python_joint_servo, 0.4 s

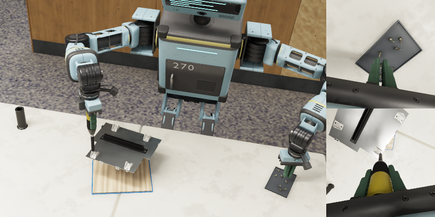R joints 117 45 -82 77 -89 102 -93, 576 -332 306, 0 0 -100, 82 57 0, 35. L joints 113 75 -122 105 -97 60 42, 402 451 44, 0 -2 -100, 20 -98 2, 7. Torso joints 446. Base. Camera 1718 47 1291, -79 -8 -60, -16 98 7
right.servo_j([2.047, 0.783, -1.437, 1.335, -1.553, 1.778, -1.621])
right.gripper.move(0.035)
left.servo_j([1.974, 1.314, -2.124, 1.824, -1.694, 1.045, 0.734])
left.gripper.move(0.007)
torso.move(0.446)
base.move(0.000, 0.000, 0.000)

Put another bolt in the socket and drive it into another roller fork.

right.servo_j([2.049, 0.782, -1.437, 1.336, -1.554, 1.781, -1.619])
right.gripper.move(0.025)
left.servo_j([1.972, 1.317, -2.126, 1.828, -1.719, 1.051, 0.762])
left.gripper.move(0.008)
